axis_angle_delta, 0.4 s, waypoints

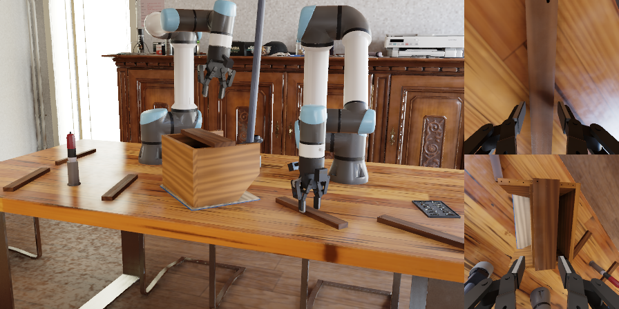R 375 -10 349, 12 -11 -99, 73 -67 16, 52. L 503 356 34, 0 0 -100, -80 61 0, 51. Camera 1868 602 491, -92 -33 -22, -34 94 0

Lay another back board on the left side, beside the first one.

right position: 0.0 0.0 -0.1; rotation: -0.63 -0.77 0.02 0.9
left rotation: -0.24 0.56 0.79 0.7; gripper: 3.1
